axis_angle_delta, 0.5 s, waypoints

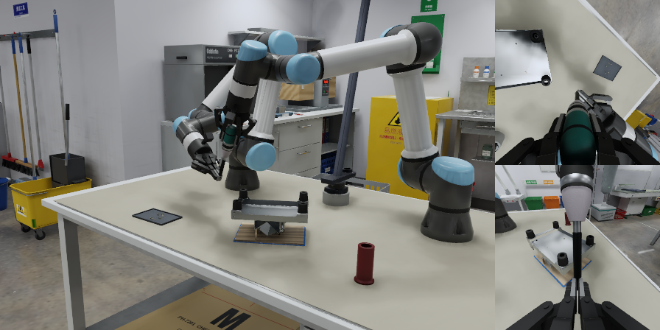R 430 -213 157, 23 85 -47, 96 -26 0, 2. L 452 -129 296, -10 -40 -91, 48 -82 31, 35. Camera 1437 778 503, -74 -63 -22, -65 76 0

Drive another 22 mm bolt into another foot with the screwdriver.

right position: 0.0 0.0 0.1; rotation: 0.98 -0.15 -0.14 0.4; gripper: 0.0
left position: -0.1 -0.1 -0.1; rotation: -0.09 -0.40 -0.91 34.8; gripper: 2.5
